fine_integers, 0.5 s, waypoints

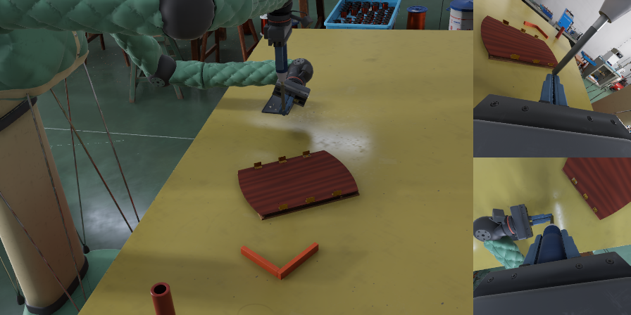R 699 281 1025, -1 0 -100, 0 -100 0, 36. L 694 293 859, -8 -97 -21, -93 0 37, 2. Camera 1040 -1172 1655, -28 80 -54, 96 28 -9
69867,28102,102547,-31387,-18,89,3559,69395,29333,85928,14909,-10931,7779,166

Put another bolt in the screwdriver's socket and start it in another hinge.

69999,28112,102448,-31377,1279,-67,0,69680,29311,85870,14041,-13048,10237,32
